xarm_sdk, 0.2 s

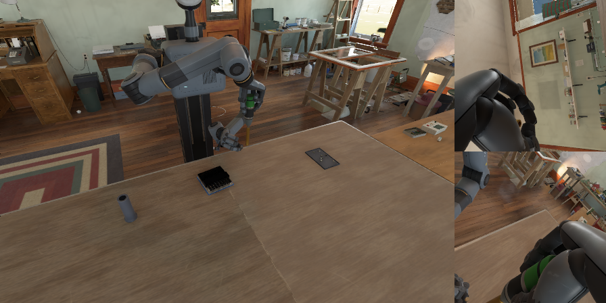R 508 77 350, -3 0 -100, -38 93 1, 26, tips 17 18 124, 25 60 125, 6 61 124, -14 42 56. L 477 64 144, 80 59 -12, -55 64 -53, 0, tips 17 -39 107, 24 -51 109, 6 -44 69, -13 -42 61. Base. Camera 1181 -288 722, -74 30 -60, 38 92 -2
right.set_servo_cartesian([508.0, 77.3, 349.7, 179.2, -1.3, -157.7])
right.set_gripper_position(233)
right.move_thumb(17.4, 17.7, 123.6)
right.move_index(24.6, 59.9, 125.1)
right.move_middle(5.6, 61.0, 124.4)
right.move_ring(-13.5, 42.4, 56.1)
left.set_servo_cartesian([477.1, 63.8, 144.5, -103.1, 57.0, -64.9])
left.set_gripper_position(0)
left.move_thumb(17.2, -39.1, 107.2)
left.move_index(24.3, -51.2, 108.9)
left.move_middle(5.6, -44.1, 68.8)
left.move_ring(-13.4, -41.5, 60.5)
base.move(0.0, 0.0, 0.0)

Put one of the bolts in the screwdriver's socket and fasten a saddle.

right.set_servo_cartesian([507.6, 77.9, 350.8, 179.3, -1.2, -157.7])
right.set_gripper_position(105)
right.move_thumb(19.5, 47.6, 115.5)
right.move_index(24.7, 47.0, 120.3)
right.move_middle(5.6, 45.2, 116.4)
right.move_ring(-13.4, 42.3, 56.4)
left.set_servo_cartesian([493.5, 59.6, 149.2, -97.7, 57.5, -60.4])
left.move_thumb(18.1, -41.7, 106.0)
left.move_index(24.3, -47.5, 106.6)
left.move_middle(5.6, -44.1, 69.3)
left.move_ring(-13.2, -41.5, 60.4)
base.move(0.1, 0.0, 0.0)
